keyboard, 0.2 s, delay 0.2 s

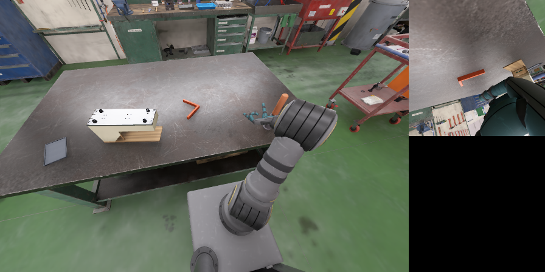R 247 470 508, -23 -9 97, -85 51 -16, 60, tips 13 -10 103, 13 89 104, 5 36 62. Base. Camera 1390, 0 80 59, 100 0 0

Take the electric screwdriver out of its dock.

> d25 f2 s12 e6 j6
